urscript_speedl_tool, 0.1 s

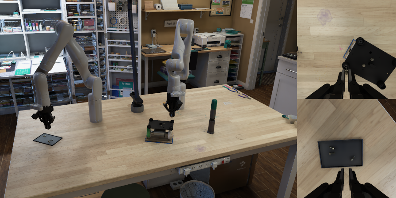R -623 807 1458, 0 100 0, -91 0 41, 11. L 158 727 1485, 0 100 -1, -94 0 -35, 6. Camera 891, 0 39 92, 100 -1 0

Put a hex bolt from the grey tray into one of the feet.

speedl(in_tool([0.013, 0.043, 0.080, 0.03, -0.01, 0.77]), a=5) # right
rq_move(222) # right
speedl(in_tool([0.000, 0.000, 0.000, 0.00, 0.00, 0.00]), a=5) # left
rq_move(255) # left
